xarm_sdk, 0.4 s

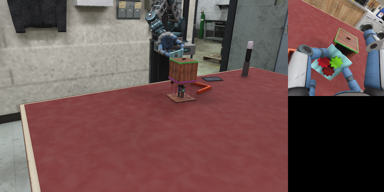R 766 -236 966, 88 13 -45, 1 -97 -26, 55, tips 0 -37 157, 97 0 156, 0 37 157, -98 0 156. Base. Camera 1893 -677 1169, -91 22 -36, 23 97 2
arm.set_servo_cartesian([765.6, -235.9, 966.2, -150.1, -58.6, -25.3])
arm.set_gripper_position(292)
arm.move_thumb(0.0, -37.1, 156.7)
arm.move_index(97.4, 0.0, 155.7)
arm.move_middle(0.0, 36.9, 157.1)
arm.move_ring(-97.7, 0.0, 155.7)
base.move(0.0, 0.0, 0.0)

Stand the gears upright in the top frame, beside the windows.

arm.set_servo_cartesian([776.8, -250.9, 946.7, -156.1, -69.0, -16.6])
arm.set_gripper_position(215)
arm.move_thumb(0.0, -18.2, 149.7)
arm.move_index(98.1, 0.0, 155.2)
arm.move_middle(0.0, 7.0, 144.0)
arm.move_ring(-97.4, 0.0, 155.9)
base.move(-0.1, 0.0, 0.0)
